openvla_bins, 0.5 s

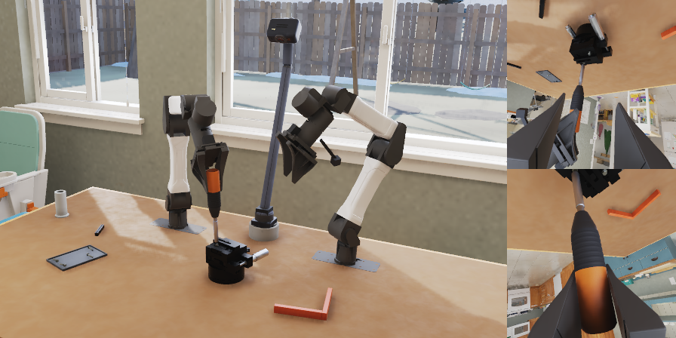R -108 51 1465, 29 87 -40, 93 -16 34, 36. L 105 19 1501, -64 76 4, 28 28 -92, 64. Camera 728, 2 -96 -28

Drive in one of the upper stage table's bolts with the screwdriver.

129 131 128 128 128 128 89 128 128 128 128 128 128 216
